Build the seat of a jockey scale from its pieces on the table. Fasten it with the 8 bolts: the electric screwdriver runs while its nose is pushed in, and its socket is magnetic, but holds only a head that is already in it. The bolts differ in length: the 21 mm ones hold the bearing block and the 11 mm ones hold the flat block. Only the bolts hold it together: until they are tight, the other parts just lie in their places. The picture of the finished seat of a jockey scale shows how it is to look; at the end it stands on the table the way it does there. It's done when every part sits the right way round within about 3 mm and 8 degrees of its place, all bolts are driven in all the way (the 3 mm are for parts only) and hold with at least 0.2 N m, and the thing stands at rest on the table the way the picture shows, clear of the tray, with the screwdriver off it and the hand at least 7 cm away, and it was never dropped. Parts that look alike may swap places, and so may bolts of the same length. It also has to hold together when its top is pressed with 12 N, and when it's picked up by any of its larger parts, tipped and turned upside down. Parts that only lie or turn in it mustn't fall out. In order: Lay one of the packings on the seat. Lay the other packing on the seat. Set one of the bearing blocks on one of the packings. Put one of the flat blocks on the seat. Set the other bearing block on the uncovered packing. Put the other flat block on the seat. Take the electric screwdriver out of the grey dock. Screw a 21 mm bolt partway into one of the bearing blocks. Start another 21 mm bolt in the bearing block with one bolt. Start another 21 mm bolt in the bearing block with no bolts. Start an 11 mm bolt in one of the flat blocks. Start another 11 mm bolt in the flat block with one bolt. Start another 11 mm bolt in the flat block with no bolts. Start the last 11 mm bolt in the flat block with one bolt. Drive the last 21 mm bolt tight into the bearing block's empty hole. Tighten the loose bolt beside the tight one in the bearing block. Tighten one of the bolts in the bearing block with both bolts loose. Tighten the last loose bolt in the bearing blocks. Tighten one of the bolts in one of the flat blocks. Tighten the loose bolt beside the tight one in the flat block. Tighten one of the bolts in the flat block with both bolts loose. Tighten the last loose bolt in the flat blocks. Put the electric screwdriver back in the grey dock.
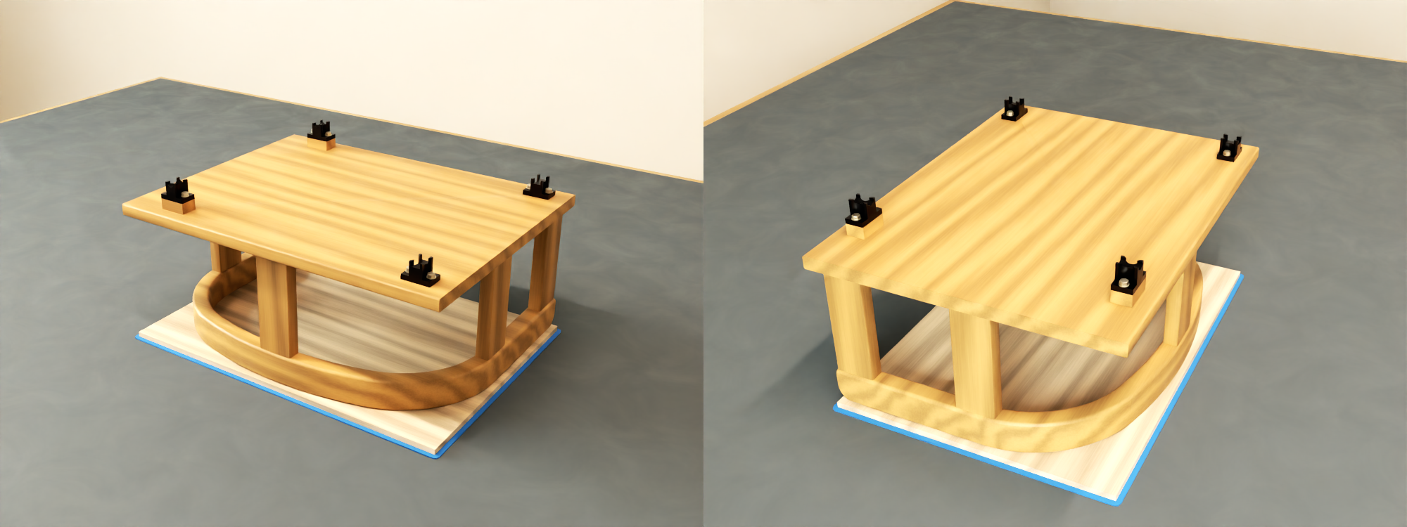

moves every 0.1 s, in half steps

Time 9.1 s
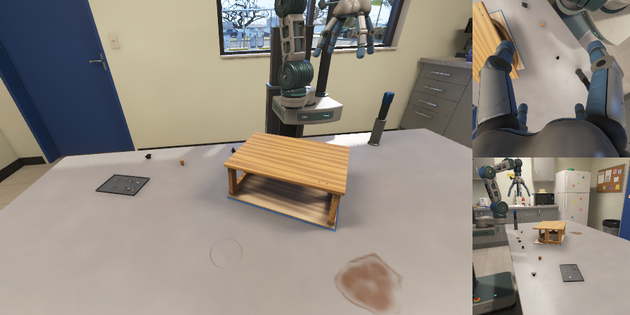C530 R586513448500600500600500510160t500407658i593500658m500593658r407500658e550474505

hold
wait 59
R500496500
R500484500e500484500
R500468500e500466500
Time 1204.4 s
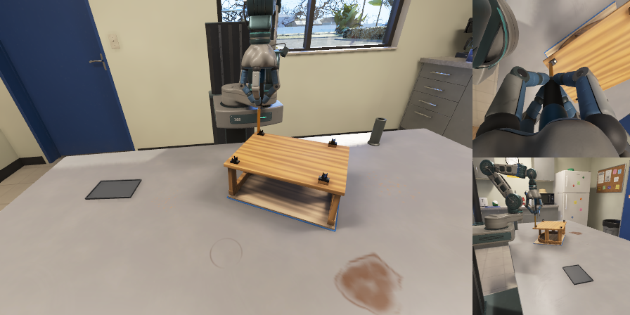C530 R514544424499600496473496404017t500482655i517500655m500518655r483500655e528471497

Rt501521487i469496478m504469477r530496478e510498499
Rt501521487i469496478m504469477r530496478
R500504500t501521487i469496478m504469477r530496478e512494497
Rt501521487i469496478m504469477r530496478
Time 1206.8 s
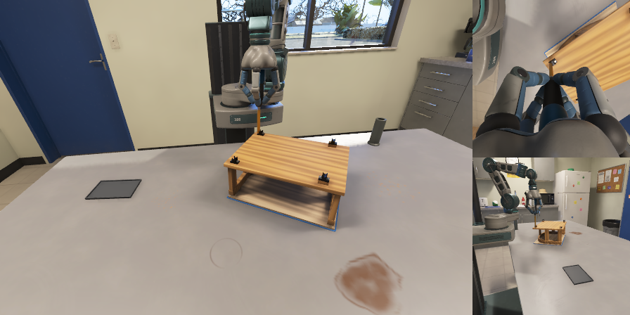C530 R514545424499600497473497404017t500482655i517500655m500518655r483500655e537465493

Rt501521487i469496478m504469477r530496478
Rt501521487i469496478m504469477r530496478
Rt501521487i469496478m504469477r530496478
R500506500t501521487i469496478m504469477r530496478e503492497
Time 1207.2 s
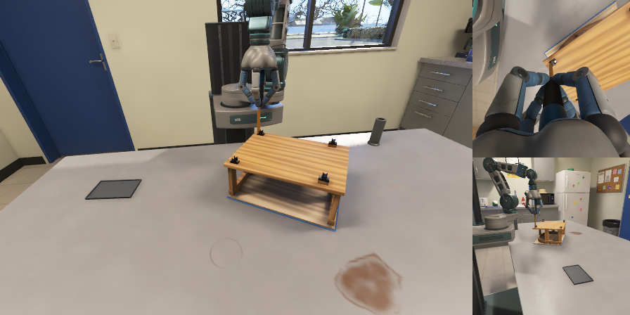C530 R514545424499600497473497404017t500482655i517500655m500518655r483500655e538464492

Rt501521487i469496478m504469477r530496478
Rt501521487i469496478m504469477r530496478
R500506500t501521487i469496478m504469477r530496478
Rt501521487i469496478m504469477r530496478e503494497
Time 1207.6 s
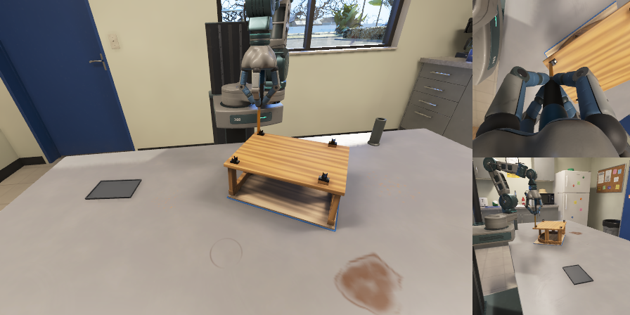C530 R514545424499600497473497404017t500482655i517500655m500518655r483500655e538463492

Rt501521487i469496478m504469477r530496478
Rt501521487i469496478m504469477r530496478
Rt501521487i469496478m504469477r530496478
R500506500t501521487i469496478m504469477r530496478
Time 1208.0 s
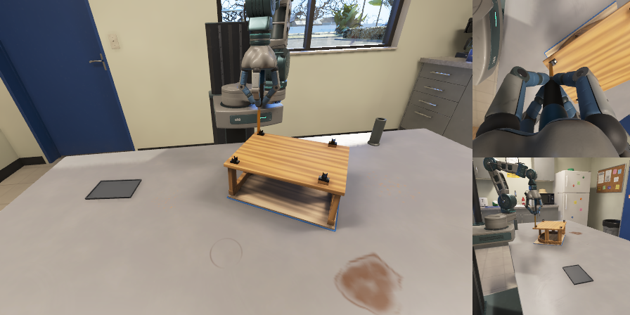C530 R514545424499600497473496404017t500482655i517500655m500518655r483500655e539462492

Rt501521487i469496478m504469477r530496478
Rt501521487i469496478m504469477r530496478
Rt501521487i469496478m504469477r530496478
Rt501521487i469496478m504469477r530496478
Rt501521487i469496478m504469477r530496478
Rt501521487i469496478m504469477r530496478
Rt501521487i469496478m504469477r530496478
R500502500t501521487i469496478m504469477r530496478
R500496500t501521487i469496478m504469477r530496478
R498490501t501521487i469496478m504469477r530496478
R498484501t501521487i469496478m504469477r530496478
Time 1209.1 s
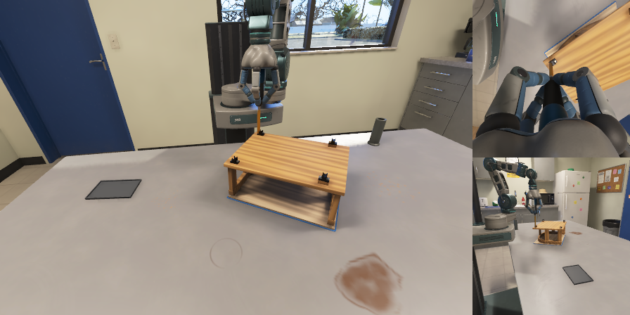C530 R514544424499600497473497404017t500482655i517500655m500518655r483500655e539463492

R498472501t501521487i469496478m504469477r530496478
R504470499t501521487i469496478m504469477r530496478
R514480492t501521487i469496478m504469477r530496478
R522492488t501521487i469496478m504469477r530496478
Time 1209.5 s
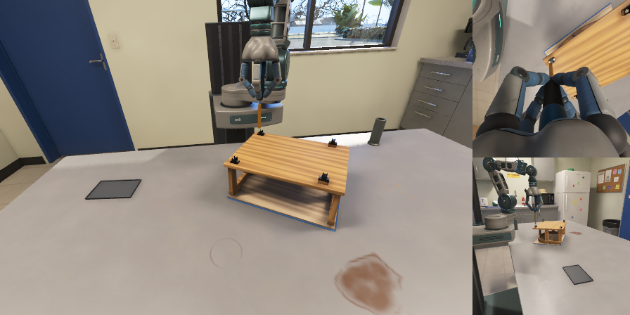C530 R515539423499600497473496404017t500482655i517500655m500518655r483500655e539463493

R522498490t501521487i469496478m504469477r530496478
R515498494t501521487i469496478m504469477r530496478
R508498498t501521487i469496478m504469477r530496478
Rt501521487i469496478m504469477r530496478
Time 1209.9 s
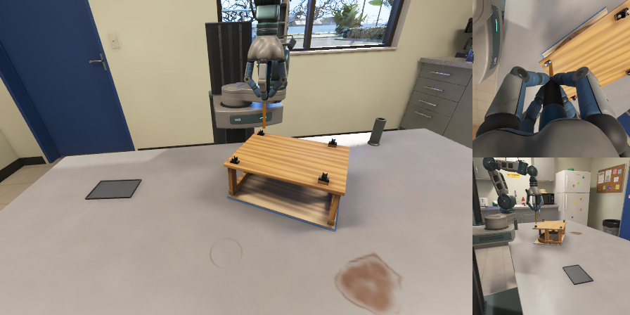C530 R518539422499600497473497404017t500482655i517500655m500518655r483500655e537462493

Rt501521487i469496478m504469477r530496478
Rt501521487i469496478m504469477r530496478
Rt501521487i469496478m504469477r530496478
R498502499t501521487i469496478m504469477r530496478
R498504499t501521487i469496478m504469477r530496478
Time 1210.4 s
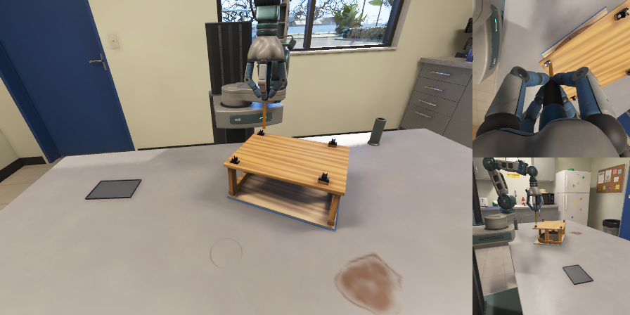C530 R518539422499600497473497404017t500482655i517500655m500518655r483500655e537462493

R500508500t501521487i469496478m504469477r530496478
R500510500t501521487i469496478m504469477r530495478
R498508501t501521487i469496478m504469477r530495478
R496506501t501521487i469495478m504469477r530495478
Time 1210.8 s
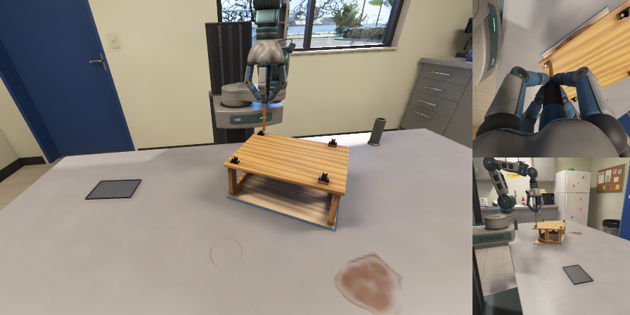C530 R518541422499600497473497404017t500482655i517500655m500518655r483500655e537462492

R494504502t501521487i469495478m504469477r530495478
Rt501521487i469495478m504469477r530495478
R498500501t501521487i469495478m504469477r530495478
Rt501521487i469495478m504469477r530495478
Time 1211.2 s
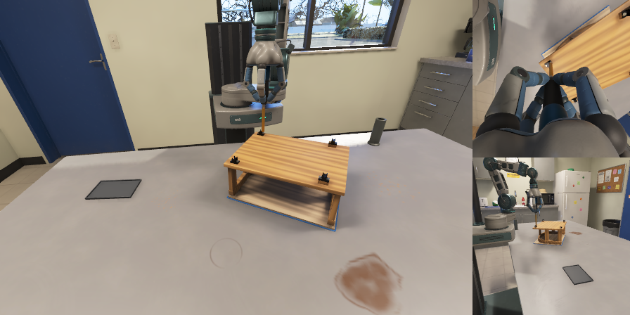C530 R517542422499600497473497404017t500482655i517500655m500518655r483500655e537462492

Rt501521487i469495478m504469477r530495478
Rt501521487i469495478m504469477r530495478
Rt501521487i469495478m504469477r530495478
Rt501521487i469495478m504469477r530495478
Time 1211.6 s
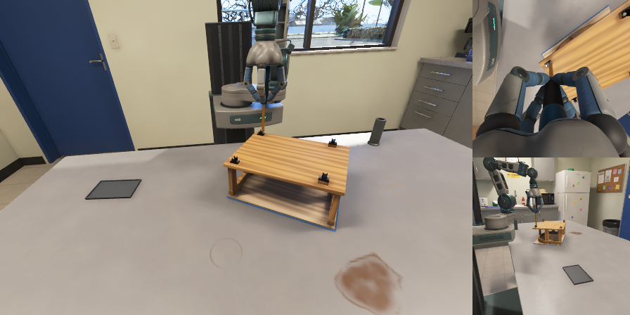C530 R517542422499600497473497404017t500482655i517500655m500518655r483500655e537462492

Rt501521487i469495478m504469477r530495478
R501500502t501521487i469495478m504469477r530495478
R501502502t501521487i469495478m504469477r530495478
R501504502t501521487i469495478m504469477r530495478
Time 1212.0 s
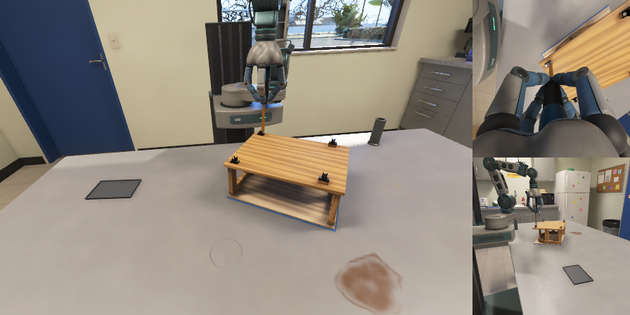C530 R517542422499600496473496404017t500482655i517500655m500518655r483500655e537462492

R501506502t501521487i469495478m504469477r530495478
R501508502t501521487i469495478m504469477r530495478
R500510500t501521487i469495478m504469477r530495478
R500510500t501521487i469495478m504469477r530495478
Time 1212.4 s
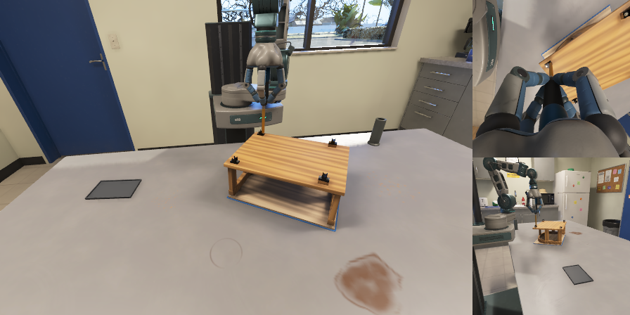C530 R517543422499600496473496404017t500482655i517500655m500518655r483500655e537462492

R500508500t501521487i469495478m504469477r530495478
R501508502t501521487i469495478m504469477r530495478
R498508501t501521487i469495478m504469477r530495478
R498506501t501521487i469495478m504469477r530495478
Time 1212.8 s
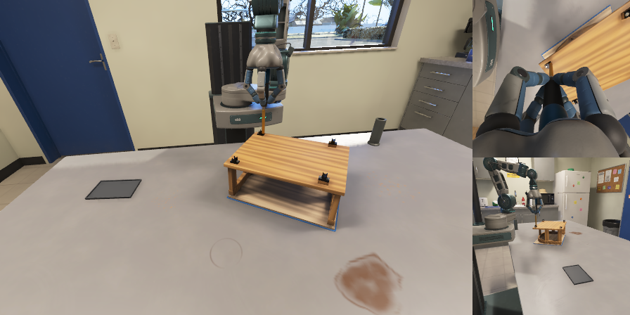C530 R517544422500600496473496404017t500482655i518500655m500518655r483500655e537462492

Rt501521487i469495478m504469477r530495478
Rt501521487i469495478m504469477r530495478
Rt501521487i469495478m504469477r530495478
Rt501521487i469495478m504469477r530495478
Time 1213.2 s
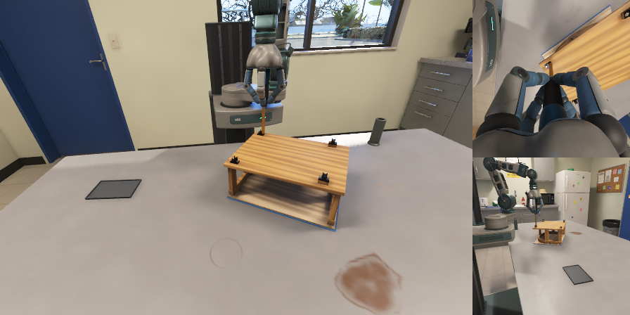C530 R517544422500600496473496404017t500482655i517500655m500518655r483500655e537462492

Rt501521487i469495478m504469477r530495478
Rt501521487i469495478m504469477r530495478
R500504500t501521487i469495478m504469477r530495478
R500506500t501521487i469495478m504469477r530495478
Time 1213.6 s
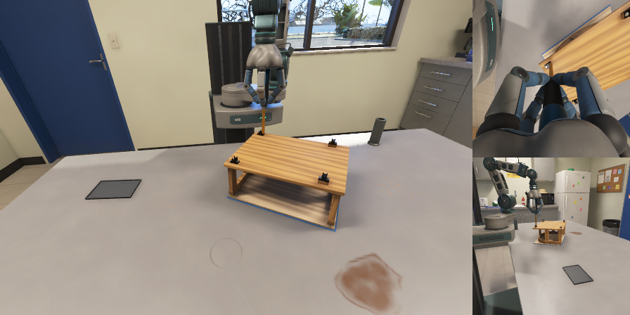C530 R517544422500600496473496404017t500482655i517500655m500518655r483500655e537462492

Rt501521487i469495478m504469477r530495478
R500506500t501521487i469495478m504469477r530495478
Rt501521487i469495478m504469477r530495478
R500506500t501521487i469495478m504469477r530495478
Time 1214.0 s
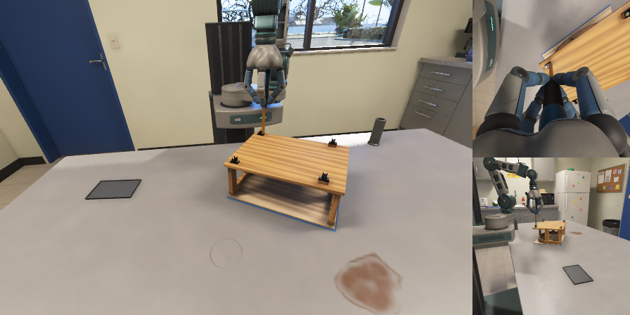C530 R517544422500600496473496404017t500482655i517500655m500518655r483500655e537462492

Rt501521487i469495478m504469477r530495478
Rt501521487i469495478m504469477r530495478
Rt501521487i469495478m504469477r530495478
Rt501521487i469495478m504469477r530495478
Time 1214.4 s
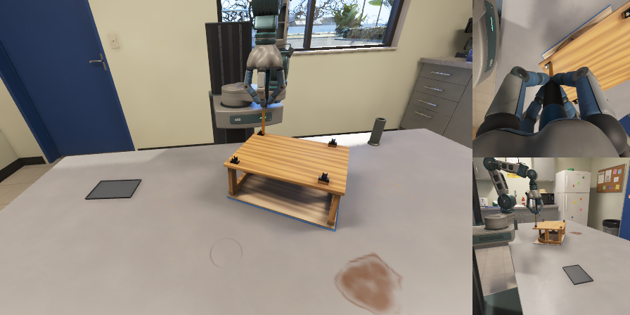C530 R517544422499600496473496404017t500482655i517500655m500518655r483500655e537462492

Rt501521487i469495478m503469477r530495478
Rt501521487i469495479m503469478r530495479
Rt501521487i469495479m503469478r530495479
Rt501521487i469495478m503469477r530495478
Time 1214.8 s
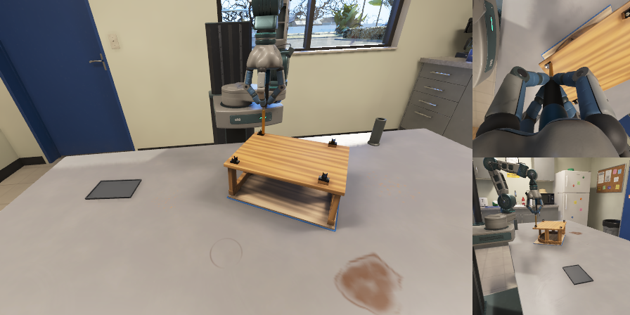C530 R517544422499600496473496404017t500482655i517500655m500518655r483500655e537462492

R500506500t501521487i469495478m503469477r530495478
Rt501521487i469495478m503469477r530495478
Rt501521487i469495479m503469478r530495479
Rt501521487i469495479m503469478r530495479
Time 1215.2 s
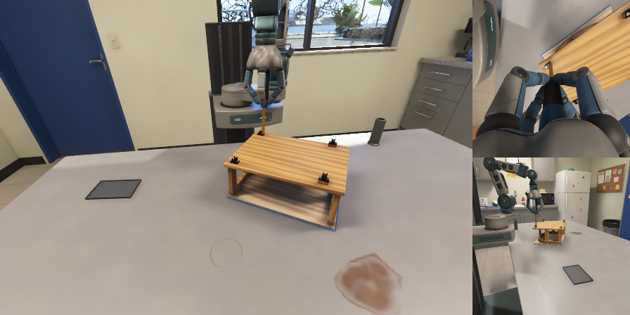C530 R517545422499600496473496404017t500482655i517500655m500518655r483500655e537462492

R500506500t501521487i469495479m503469478r530495479
Rt501521487i469495478m503469477r530495478
Rt501521487i469495478m503469477r530495478
Rt501521487i469495479m503469478r530495479
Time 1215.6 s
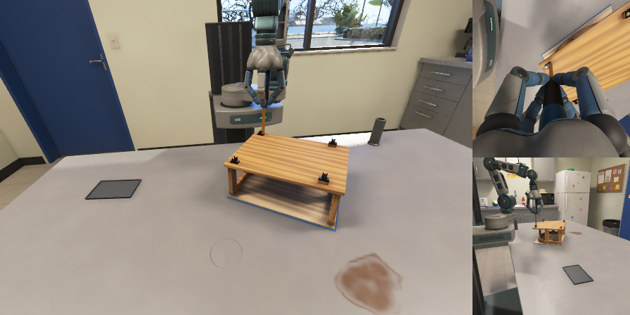C530 R517545422499600496473496404017t500482655i517500655m500518655r483500655e537462492

Rt501521487i469495479m503469478r530495479
Rt501521487i469495479m503469478r530495479
Rt501521487i469495478m503469477r530495478
Rt501521487i469495478m503469477r530495478
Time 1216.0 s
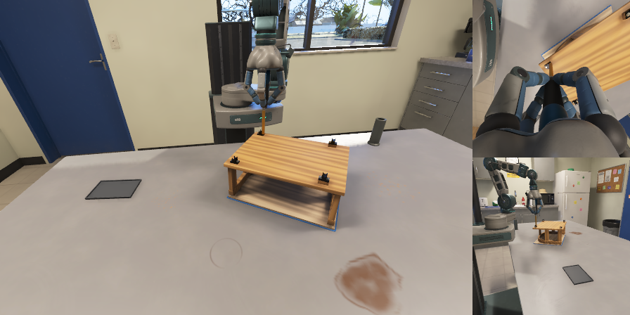C530 R517545422499600496473496404017t500482655i517500655m500518655r483500655e537462492

Rt501521487i469495479m503469478r530495479
Rt501521487i469495479m503469478r530495479
R500506500t501521487i469495479m503469478r530495479
R498506501t501521487i469495478m503469477r530495478
Rt501521487i469495478m503469477r530495478
Rt501521487i469495479m503469478r530495479
Rt501521487i469495479m503469478r530495479
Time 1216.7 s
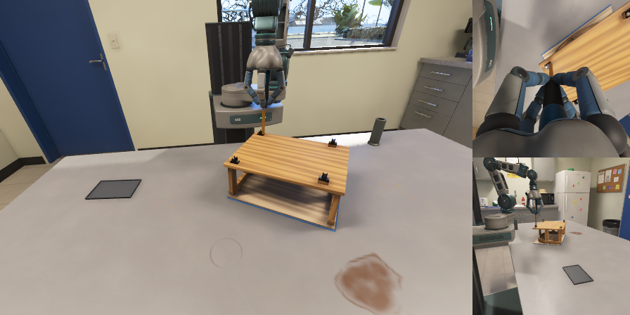C530 R517545422500600496473496404017t500482655i518500655m500518655r483500655e537462492

Rt501521487i469495479m503469478r530495479
Rt501521487i469495479m503469478r530495479
Rt501521487i469495479m503469478r530495479
Rt501521487i469495478m503469477r530495479
R499502498t501521487i469495478m503469477r530495479
R499500498t501521487i469495479m503469478r530495479
R499494498t501521487i469495479m503469478r530495479
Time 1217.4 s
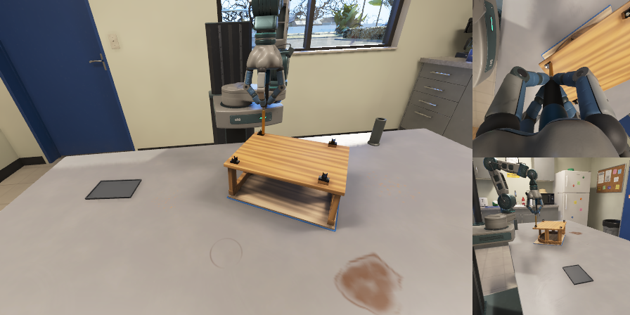C530 R517544422500600497473497404017t500482655i518500655m500518655r483500655e537462491

R500490500t501521487i469495479m503469478r530495479
R500482500t501521487i469495478m503469477r530495479
R501474498t501521487i469495478m503469477r530495479
R501476498t501521487i469495478m503469477r530495479
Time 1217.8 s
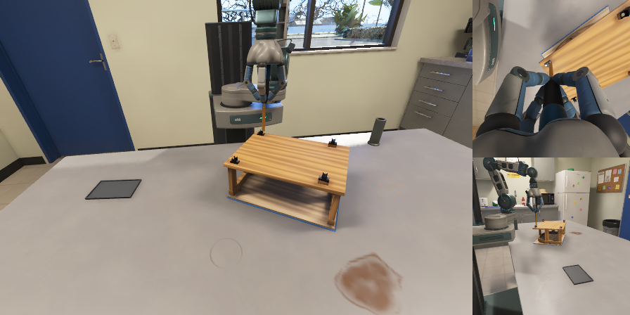C530 R518541422499600496473496404017t500482655i518500655m500518655r483500655e537462492

R500482500t501521487i469495479m503469478r530495479
R500490500t501521487i469495479m503469478r530495479
R500496500t501521487i469495478m503469477r530495479
Rt501521487i469495478m503469477r530495479
